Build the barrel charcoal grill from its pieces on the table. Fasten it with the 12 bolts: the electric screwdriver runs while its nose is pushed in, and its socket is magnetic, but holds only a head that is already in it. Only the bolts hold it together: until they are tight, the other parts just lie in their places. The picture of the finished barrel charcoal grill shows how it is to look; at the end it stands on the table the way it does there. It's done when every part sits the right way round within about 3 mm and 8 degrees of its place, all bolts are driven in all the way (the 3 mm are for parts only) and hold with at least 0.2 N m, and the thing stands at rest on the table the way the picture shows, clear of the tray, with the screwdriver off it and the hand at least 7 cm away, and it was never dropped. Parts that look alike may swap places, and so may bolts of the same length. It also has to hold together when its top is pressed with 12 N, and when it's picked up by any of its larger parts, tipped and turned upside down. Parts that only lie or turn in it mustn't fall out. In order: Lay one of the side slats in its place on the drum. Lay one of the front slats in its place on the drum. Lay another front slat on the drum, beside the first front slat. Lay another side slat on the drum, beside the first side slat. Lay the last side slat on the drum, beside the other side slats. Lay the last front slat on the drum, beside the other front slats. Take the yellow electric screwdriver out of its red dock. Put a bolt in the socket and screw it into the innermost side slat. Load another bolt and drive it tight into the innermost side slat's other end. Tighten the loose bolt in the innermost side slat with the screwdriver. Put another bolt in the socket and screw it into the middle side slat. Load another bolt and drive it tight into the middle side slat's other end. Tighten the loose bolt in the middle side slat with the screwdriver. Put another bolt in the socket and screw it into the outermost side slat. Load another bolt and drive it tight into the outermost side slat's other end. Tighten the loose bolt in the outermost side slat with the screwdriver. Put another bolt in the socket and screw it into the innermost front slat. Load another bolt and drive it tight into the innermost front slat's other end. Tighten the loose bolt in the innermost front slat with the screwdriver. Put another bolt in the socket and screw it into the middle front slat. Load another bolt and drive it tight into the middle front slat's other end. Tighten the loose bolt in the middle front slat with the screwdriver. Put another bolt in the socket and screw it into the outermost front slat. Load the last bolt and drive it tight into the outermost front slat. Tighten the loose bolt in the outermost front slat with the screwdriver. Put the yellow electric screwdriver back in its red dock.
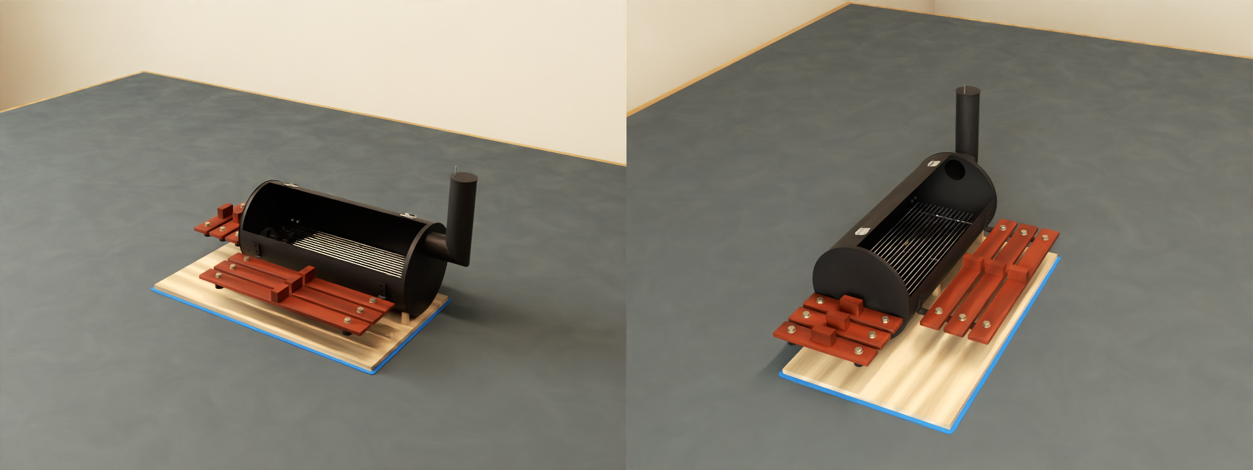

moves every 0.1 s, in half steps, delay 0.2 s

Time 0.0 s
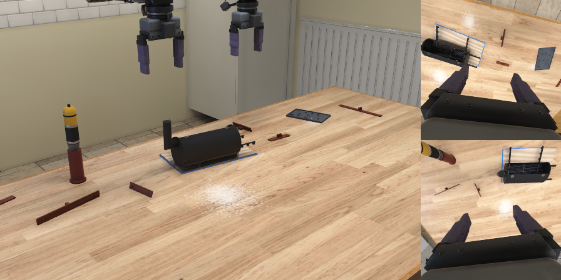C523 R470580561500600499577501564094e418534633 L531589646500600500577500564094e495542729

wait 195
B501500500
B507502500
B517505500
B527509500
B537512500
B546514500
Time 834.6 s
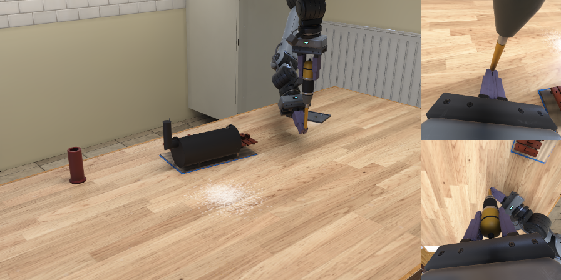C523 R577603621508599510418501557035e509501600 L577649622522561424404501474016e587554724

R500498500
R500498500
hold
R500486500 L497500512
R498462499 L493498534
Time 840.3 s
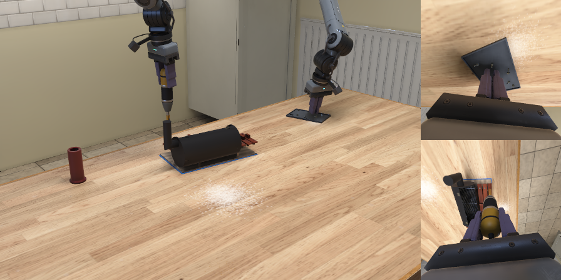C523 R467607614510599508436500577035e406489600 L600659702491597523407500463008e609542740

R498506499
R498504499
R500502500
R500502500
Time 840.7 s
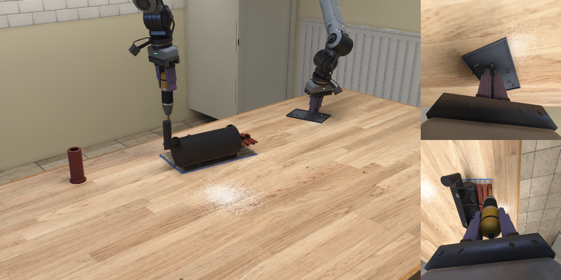C523 R467609614510599508436500577035e407489600 L600659702491597523407500463008e609542740

R501502498
hold
R500500500
hold
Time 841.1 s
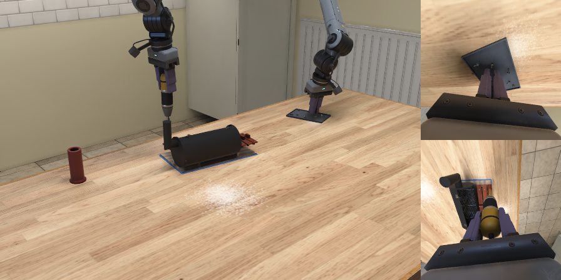C523 R467610614510599508436500577035e407490600 L600659702491597523407500463008e609542740

hold
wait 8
R500500500
R500502500
R500502500
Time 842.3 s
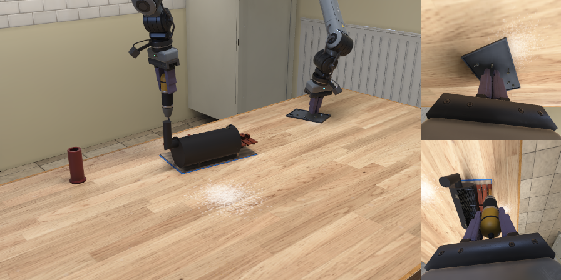C523 R467611614510599508436500577035e408490600 L600659702491597523407500463008e609542740

R498502499
hold
R500500500
hold
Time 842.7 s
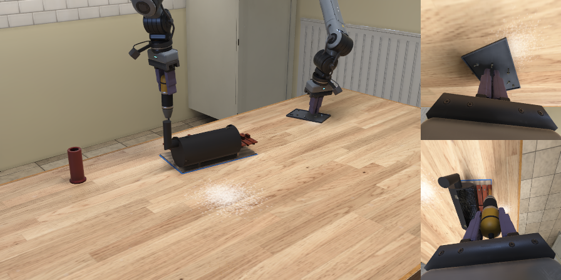C523 R467611614510599508436500577035e408490599 L600659702491597523407500463008e609542740

hold
hold
hold
hold
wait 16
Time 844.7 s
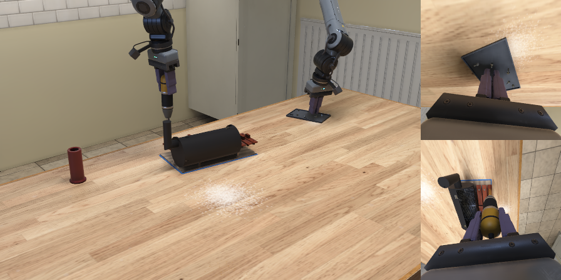C523 R467611614510599508436500577035e408490599 L600659702491597523407500463008e609542740

hold
hold
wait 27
R501500498 L500504500
L499510502
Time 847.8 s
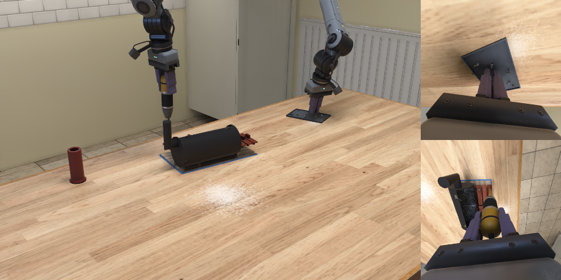C523 R467611614510599508436500577035e408490599 L600660702491597523407500463008e609542740

L499512502
R502500501498500499500 L500510500
R501500503 L502508501
R499500502 L502508501
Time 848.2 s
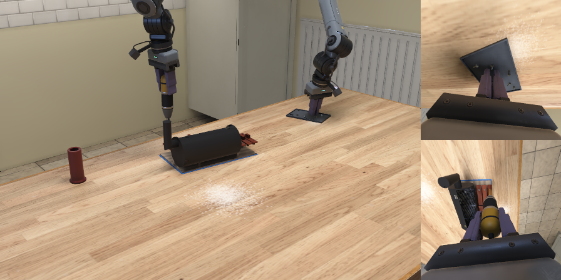C523 R467611614510599508436500577035e408490599 L600662702491597524407500463008e608542739

R497500501 L502506501
R496500499 L500504500500500500492
R497500497
R500500496
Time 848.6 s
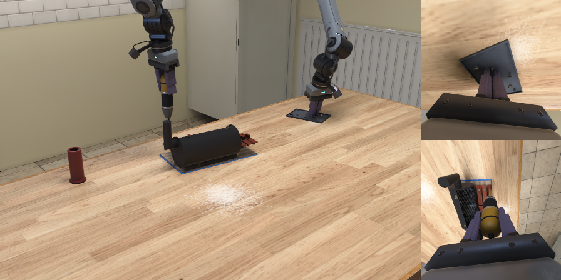C523 R467611614510599507436501577035e408490600 L600663703491597523407500463008e608543739

R501500496
R503500497
R503500499
R500500500
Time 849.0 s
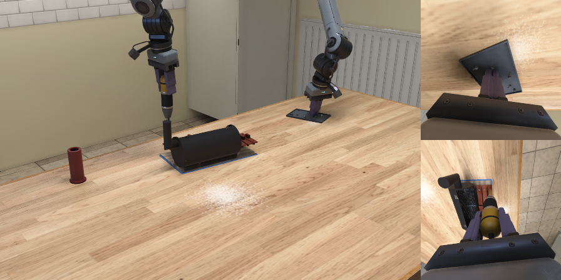C523 R467611614510599508436500577035e408490599 L600663702491597523407500463002e608543739

hold
hold
R500500500
hold
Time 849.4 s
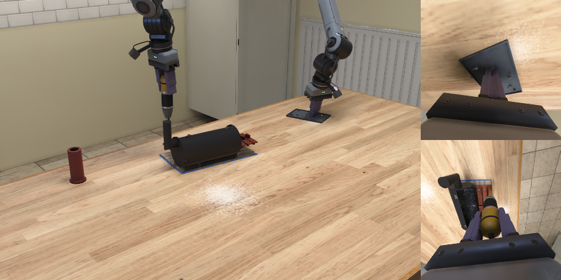C523 R467611614510599508436500577035e408490599 L600663702491597523407500463002e608543739

hold
hold
hold
hold
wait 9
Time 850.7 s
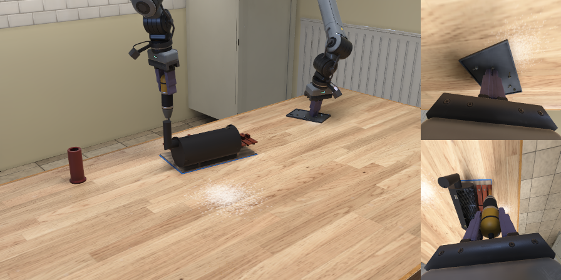C523 R467611614510599508436500577035e408490599 L600663702491597523407500463002e608543739

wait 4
L500490500
L500468500
R500502500 L497452486496502500500
R500504500 L488444459487504501500
R501506498 L480458432473508502500
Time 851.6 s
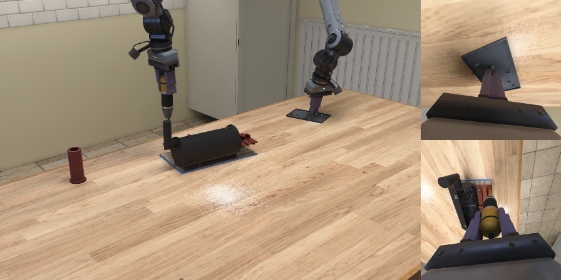C523 R467611614510599508436500577035e408490599 L600657701491597522407500463002e611541742

R501506498 L476482413459514505500
R500506500 L473502405452518507500
L473508405449518504500
L474508408446516500500
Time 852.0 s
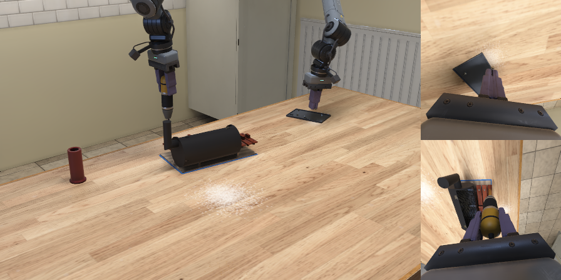C523 R467612614510599508436500577035e408491599 L595652684489599496404488474002e613539746

L474504413447516498500
L475502415447516498500
L475502415446516496500
L477500416445516493500
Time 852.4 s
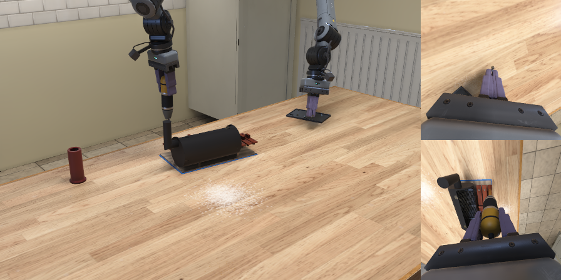C523 R467612614510599508436500577035e408491599 L589653664487591461402482492002e610541749

R500506500 L476496418445514491500
L476494418448512490500
L475492415449510488500
L474490413449510488500
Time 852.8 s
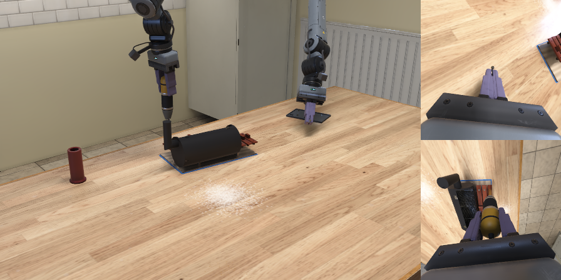C523 R467612614510599508436500577035e408491599 L584652645485570430401488509002e602547745

L471488409455508489500
L474488419467504491500
L481492439483502495500
L490498466494500498500
